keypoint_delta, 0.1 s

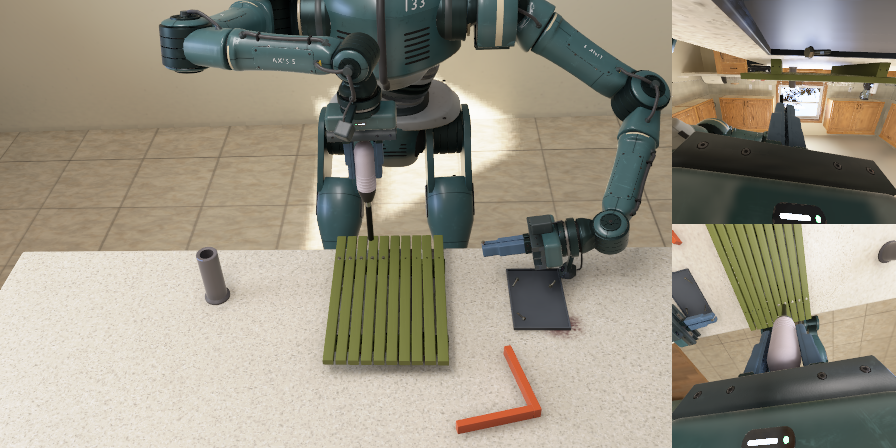R -14 740 1030, 1 100 0, -100 1 7, 34. L 197 918 1009, -98 17 8, -11 -20 -97, 2. Base. Camera 988, -5 64 77, 100 9 0

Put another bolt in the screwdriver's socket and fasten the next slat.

R500500500467499503533499498 L485508505499491504497484496
